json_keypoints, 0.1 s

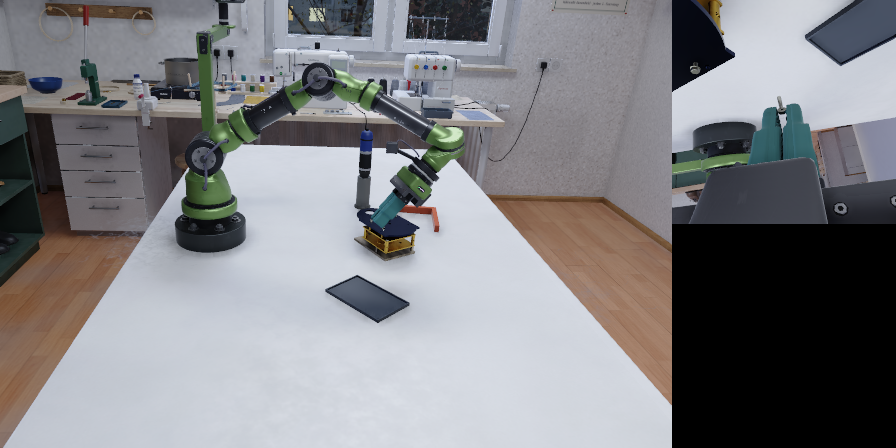R 393 -147 122, -64 -11 -76, 13 -99 3, 6. Camera 222 -1189 571, 7 91 -41, 100 -5 4
{"arm": {"points": [469.2, -133.2, 213.4, 391.0, -133.7, 121.4, 394.4, -159.5, 122.3]}}

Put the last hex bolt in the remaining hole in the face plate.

{"arm": {"points": [492.2, -90.7, 200.4, 404.1, -116.8, 122.5, 411.3, -135.5, 123.2]}}
